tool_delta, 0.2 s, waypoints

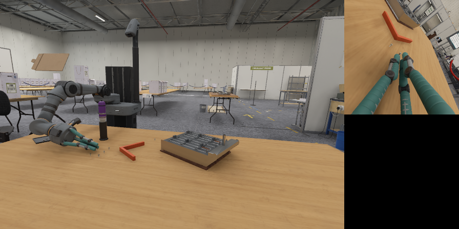R -350 298 713, 95 26 -19, 25 -97 -5, 9. Base. Camera 1086, 0 19 98, 100 -2 0

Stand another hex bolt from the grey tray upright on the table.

R499495501500500500499 B500499500
